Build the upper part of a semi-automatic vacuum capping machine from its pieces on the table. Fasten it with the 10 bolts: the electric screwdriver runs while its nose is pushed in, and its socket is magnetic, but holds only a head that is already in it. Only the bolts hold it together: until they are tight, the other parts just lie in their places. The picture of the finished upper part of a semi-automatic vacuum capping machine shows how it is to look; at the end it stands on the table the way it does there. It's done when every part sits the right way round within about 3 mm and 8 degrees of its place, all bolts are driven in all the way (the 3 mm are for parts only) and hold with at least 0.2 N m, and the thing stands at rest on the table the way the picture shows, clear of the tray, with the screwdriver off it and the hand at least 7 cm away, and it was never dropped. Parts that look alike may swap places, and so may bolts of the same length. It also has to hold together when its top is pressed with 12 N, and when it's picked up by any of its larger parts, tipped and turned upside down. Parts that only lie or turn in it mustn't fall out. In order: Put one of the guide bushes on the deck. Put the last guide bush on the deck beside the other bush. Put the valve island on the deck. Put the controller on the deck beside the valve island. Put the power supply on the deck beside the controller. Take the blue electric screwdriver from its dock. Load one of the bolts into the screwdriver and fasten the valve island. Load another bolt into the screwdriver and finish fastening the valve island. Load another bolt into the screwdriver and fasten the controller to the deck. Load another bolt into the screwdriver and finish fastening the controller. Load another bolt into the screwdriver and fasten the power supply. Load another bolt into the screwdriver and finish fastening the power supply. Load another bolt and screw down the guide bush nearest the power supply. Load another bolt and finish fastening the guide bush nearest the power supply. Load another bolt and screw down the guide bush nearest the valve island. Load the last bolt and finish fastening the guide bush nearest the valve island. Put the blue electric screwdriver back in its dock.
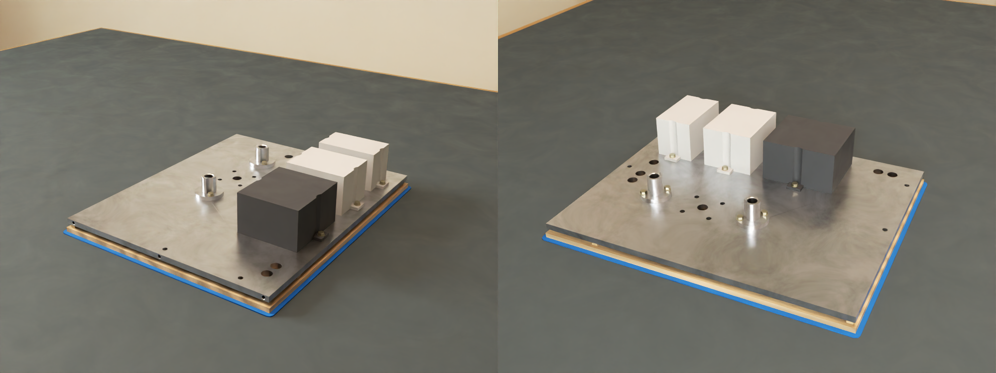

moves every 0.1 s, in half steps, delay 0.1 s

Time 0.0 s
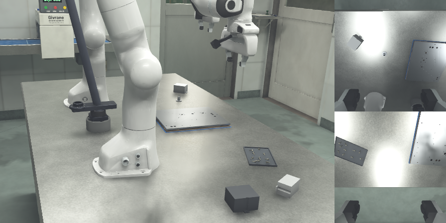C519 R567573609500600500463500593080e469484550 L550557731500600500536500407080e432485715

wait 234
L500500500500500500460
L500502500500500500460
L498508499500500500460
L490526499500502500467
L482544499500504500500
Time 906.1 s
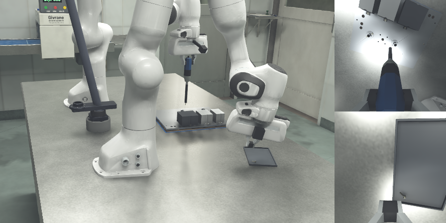C519 R577636556485599507598516492000e517492553 L526589670500600494420496440030e426484709

R511528460489526480500 L496524493
R504530478493514490500 L497512495
R502526492497506495500 L499502498
R501518498 L501500498
R500508500
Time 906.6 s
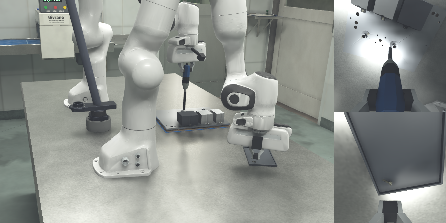C519 R580642547500600500596500471000e523496554 L524596669500600494420496440030e429485708

L500498500
hold
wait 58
L500500500
R500502500 L498502499
R500504500
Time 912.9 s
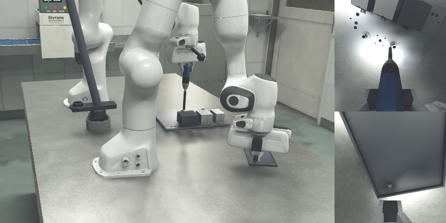C519 R580643547500600500596500471000e524497554 L525596669500600494420496440030e429485708

R500506500 L499502498
R500504500 L501502498
R500504500
R500504500
R500506500 L499498502
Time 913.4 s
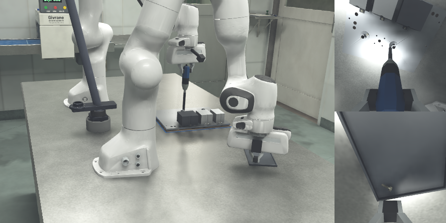C519 R580645547500600500596500471000e525497554 L524597669500600494420496440030e429485707

R500506500
L498500499
R500502500 L501500498
R500502500
L502500499
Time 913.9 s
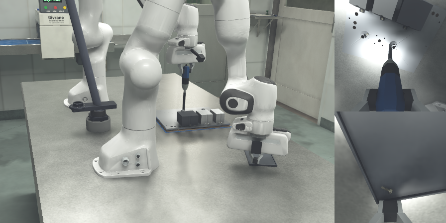C519 R580646547500600500596500471000e526498554 L524597669500600494420496440030e429485707

R500502500
L499500502
hold
L498498501500500500500
L498498499
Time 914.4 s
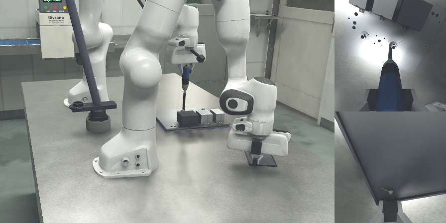C519 R580646547500600500596500471000e527498554 L524597669500600494420496440030e430485707

L499498498
L501500496
L502500499
hold
hold
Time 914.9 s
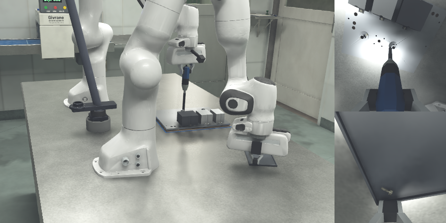C519 R580646547500600500596500471000e527498554 L524597668500600494420496440030e430485707

L499500502
hold
hold
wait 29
L500500500
hold
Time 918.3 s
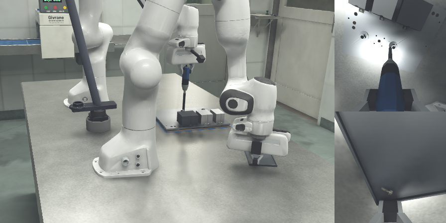C519 R580646547500600500596500471000e527498554 L524598669500600494420496440030e430485707

R501500504 L500502500
R504500509 L500502500
R503500511 L500504500
R503500511 L501504498
R503500511 L500504500
